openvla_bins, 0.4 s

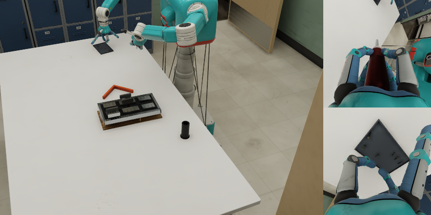R -391 -458 2518, -1 79 61, -51 -53 68, 13, tips 0 -13 111, 97 0 108, 0 13 111, -96 0 109. L -136 -375 2092, -13 10 99, -37 -93 5, 26, tips 0 21 122, 20 0 122, 0 -19 122, -19 0 122. Base. Camera 1233, 1 -79 -61

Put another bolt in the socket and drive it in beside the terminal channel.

129 137 135 128 128 128 26 128 128 128 128 128 128 128 128 128 128 128 128 128 128 128 128 128 128 23 128 128 128 128 128 128 128 128 128 128 128 128 128 128 128
